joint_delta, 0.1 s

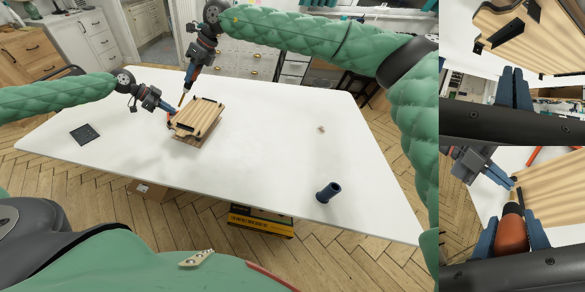R joints 95 12 -85 94 -70 69 5, 678 269 317, -18 46 -87, 94 -19 -29, 35. L joints 65 83 -73 120 115 -48 134, 645 364 172, 24 -68 -69, 94 34 0, 2. Torso joints 613. Camera 138 25 608, 63 15 -76, 24 -97 0

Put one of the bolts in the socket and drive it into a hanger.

R496497497499495495501465 L500500500500500500500498
